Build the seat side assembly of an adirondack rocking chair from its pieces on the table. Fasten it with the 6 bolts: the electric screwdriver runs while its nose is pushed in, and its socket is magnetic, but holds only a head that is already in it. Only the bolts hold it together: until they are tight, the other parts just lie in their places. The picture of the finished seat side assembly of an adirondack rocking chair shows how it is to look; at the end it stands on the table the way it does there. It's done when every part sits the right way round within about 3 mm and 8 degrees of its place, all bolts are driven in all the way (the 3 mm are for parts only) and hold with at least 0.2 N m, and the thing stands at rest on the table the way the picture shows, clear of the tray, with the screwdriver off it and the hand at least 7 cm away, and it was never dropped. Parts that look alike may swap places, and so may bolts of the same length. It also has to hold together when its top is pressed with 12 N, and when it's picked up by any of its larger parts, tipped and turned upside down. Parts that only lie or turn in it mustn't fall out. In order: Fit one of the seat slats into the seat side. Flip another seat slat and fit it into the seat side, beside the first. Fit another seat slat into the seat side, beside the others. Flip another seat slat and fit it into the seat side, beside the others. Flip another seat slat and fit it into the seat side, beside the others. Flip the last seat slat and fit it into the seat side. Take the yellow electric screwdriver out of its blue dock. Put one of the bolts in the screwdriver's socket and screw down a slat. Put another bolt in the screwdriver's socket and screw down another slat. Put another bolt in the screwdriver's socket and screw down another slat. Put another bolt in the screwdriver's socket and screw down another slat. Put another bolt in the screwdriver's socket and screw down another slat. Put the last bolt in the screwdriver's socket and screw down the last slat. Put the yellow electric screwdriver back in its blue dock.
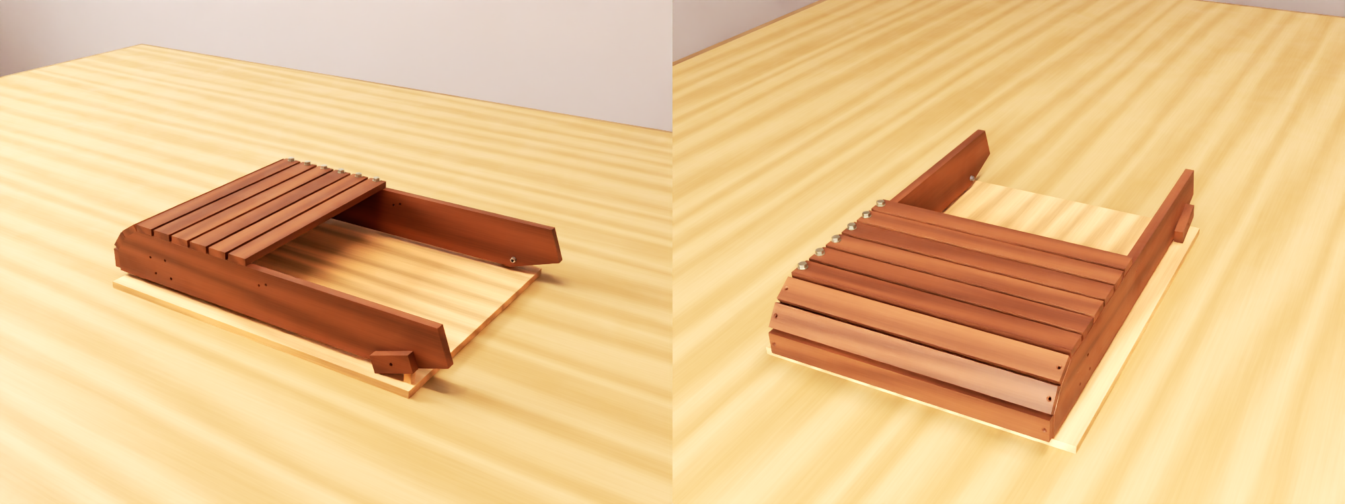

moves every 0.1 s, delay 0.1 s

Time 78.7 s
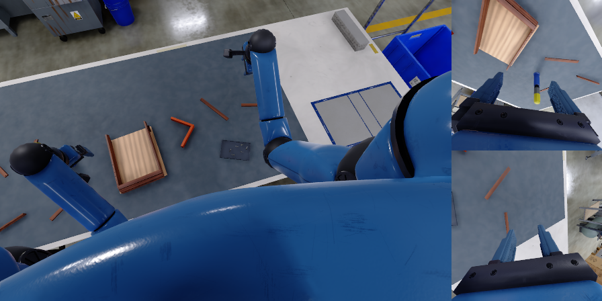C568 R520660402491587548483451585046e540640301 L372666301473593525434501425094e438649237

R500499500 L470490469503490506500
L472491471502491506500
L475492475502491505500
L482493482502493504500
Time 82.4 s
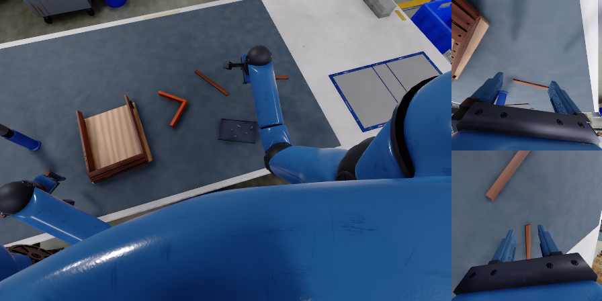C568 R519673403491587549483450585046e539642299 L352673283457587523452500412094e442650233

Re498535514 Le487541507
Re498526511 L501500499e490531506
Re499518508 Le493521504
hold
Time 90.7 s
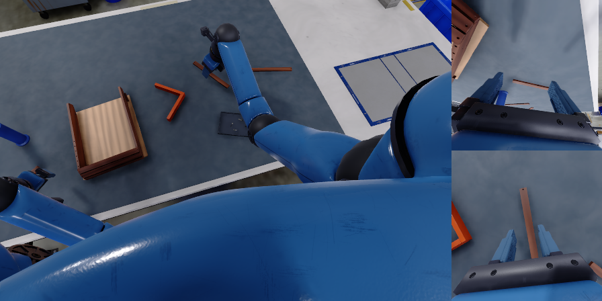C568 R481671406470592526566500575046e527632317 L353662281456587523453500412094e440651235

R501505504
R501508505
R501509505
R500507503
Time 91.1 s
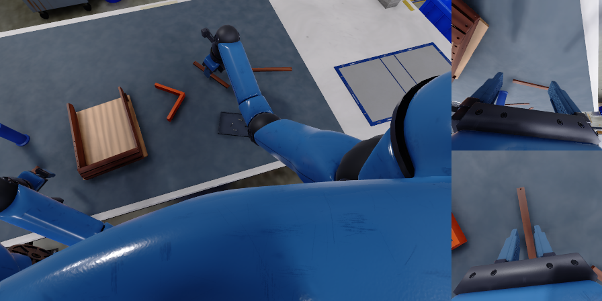C568 R484671408470592526566500575032e530629318 L355660283456587524452500412094e442649236

R500504501
hold
hold
R500500500500500500476
hold
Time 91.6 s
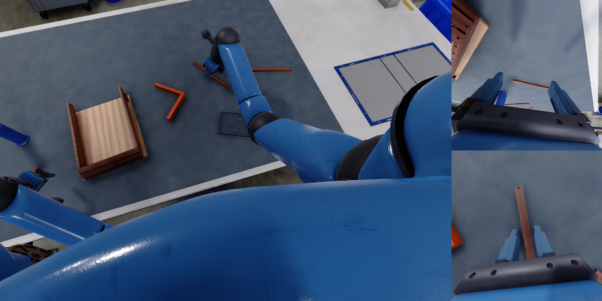C568 R484674409470592527566500575032e530629318 L355660283456587524452500412094e442649236

hold
hold
hold
hold
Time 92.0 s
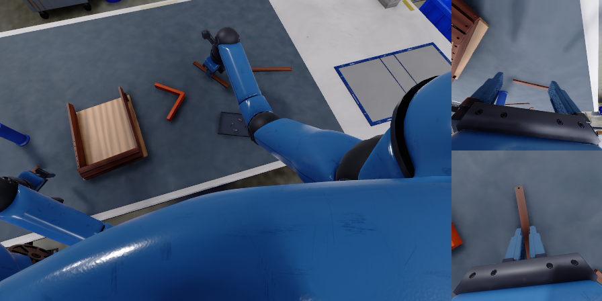C568 R481676408470592526566500575015e527631318 L353662281456587523453500412094e440651235

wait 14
R500499499
R500496499
R498493497500499500500
R494489493499497500500
R488485487498496500500
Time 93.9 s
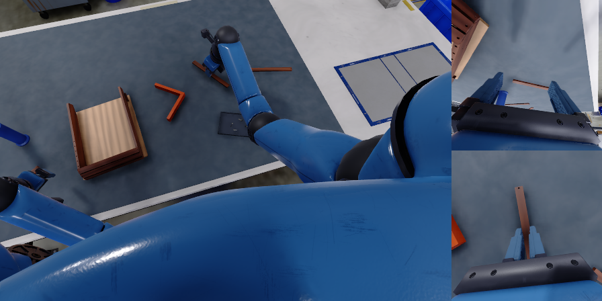C568 R480674407469592526565500576015e527631318 L353662281456587523453500412094e440651235

R481482480498494501500
R477482474497492501500
R474482469496491501500
R473483467496490501500
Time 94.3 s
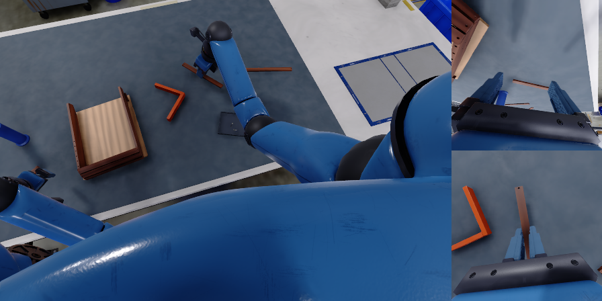C568 R472666397466592519557504582015e524632316 L353662281456587523453500412094e440651235

R473483465496489501500
R472482464496489501500
R473483465495489501500
R473484464495489501500
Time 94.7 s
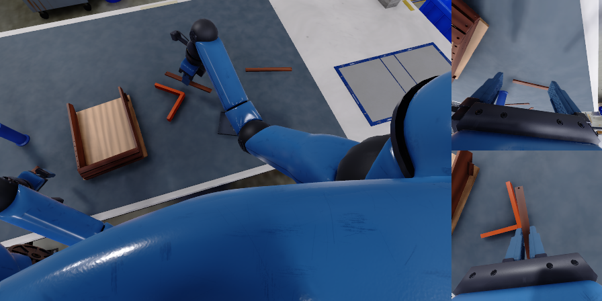C568 R461659383463592510545508589015e520633312 L353662281456587523453500412094e440651235

R473486464496488501500
R473488464495488501500
R473489463495488501500
R471490463495487501500
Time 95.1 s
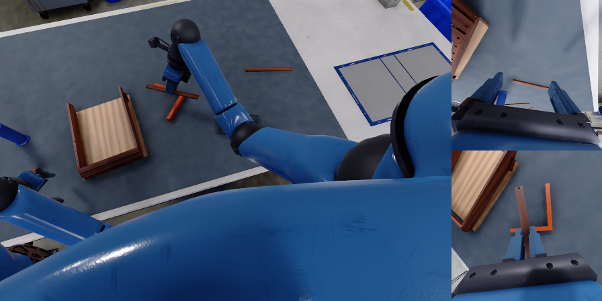C568 R448652365461592495526516595015e514632310 L353662281456587523453500412094e440651235

R470493463495486501500
R470496464495486501500
R469499464495486501500
R469501464495487501500
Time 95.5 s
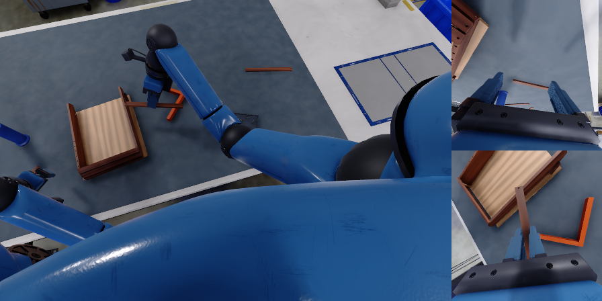C568 R434650349463591480505523597015e507630308 L353662281456587523453500412094e440651235

R469504465495487501500
R469507466495487501500
R470508467496488501500
R471509468496488501500
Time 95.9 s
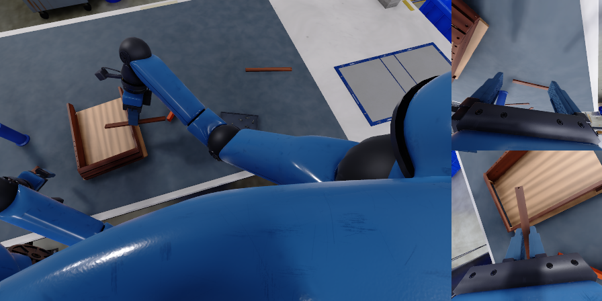C568 R422652335467589468487530595015e499626305 L353662281456586523453500412094e440651235

R471509467496488501500
R472509468496489501500
R476509472497491500500
R481507478498493500500
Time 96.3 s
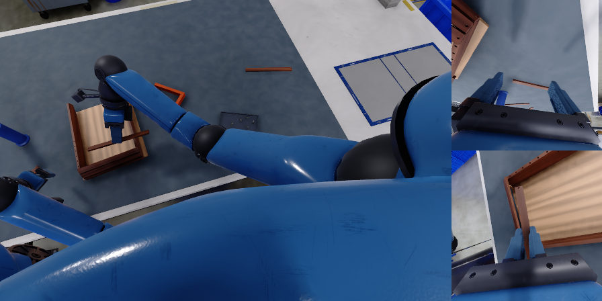C568 R408657319474586456469536588015e491621302 L353662281456587523453500412094e440651235

R487505485498495501500
R493502491499497501500
hold
R500500499
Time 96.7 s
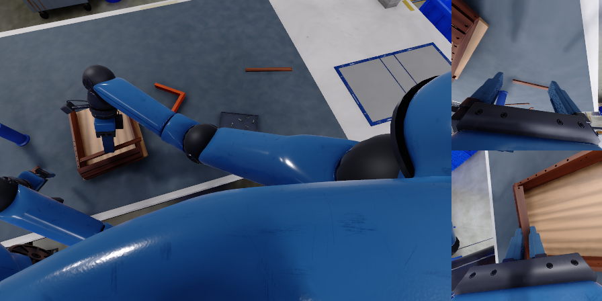C568 R403659313477585452463538585015e486617300 L353662281456587523453500412094e440651235

R500500500
hold
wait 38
R499500499
R498501498
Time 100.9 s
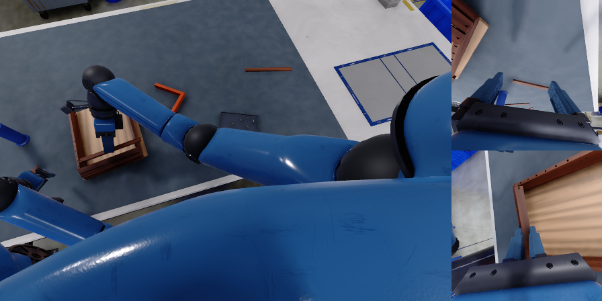C568 R403659313477585452463538585015e486617300 L353662281456587523453500412094e440651235

R495502497499499499500
R493503496
R492503496499500500500
R492503496499500500500
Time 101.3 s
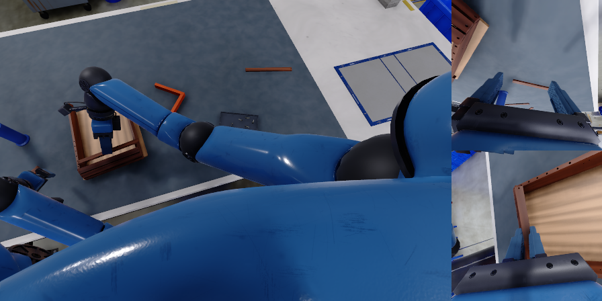C568 R404658313478585451463539584015e486612301 L355660283456586524452500412094e442649236

R494503496
R496504498
R498503500
R500502500
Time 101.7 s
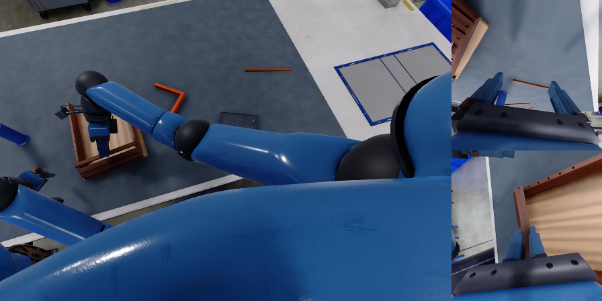C568 R398662310479584450462540584015e481612300 L353662281456587523453500412094e440651235

hold
hold
R500500500499500500515
R500500500499500500509
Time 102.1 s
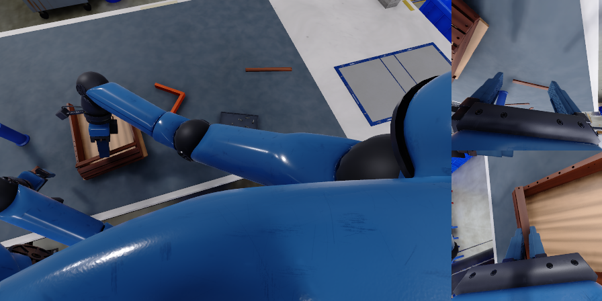C568 R398662310478584450462540584015e481612300 L353662281456587523453500412094e440651235

hold
hold
hold
hold
